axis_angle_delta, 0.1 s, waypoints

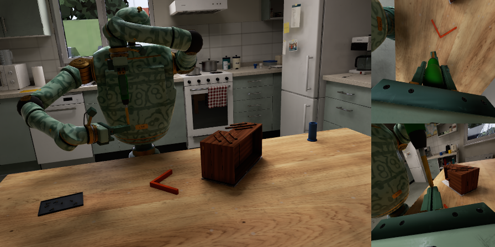R 437 -63 241, -43 90 -8, 90 43 0, 2. L 433 -54 383, -1 0 -100, 100 0 -1, 35. Base. Camera 1479 -29 538, -94 18 -28, 20 98 -7

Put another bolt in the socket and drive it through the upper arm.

right position: -0.1 0.0 0.2; rotation: 0.94 0.32 0.09 0.4; gripper: 0.0
left position: -0.1 0.0 -0.5; rotation: 0.40 -0.91 -0.13 0.3; gripper: 2.5
base: 0.0 0.0 0.0
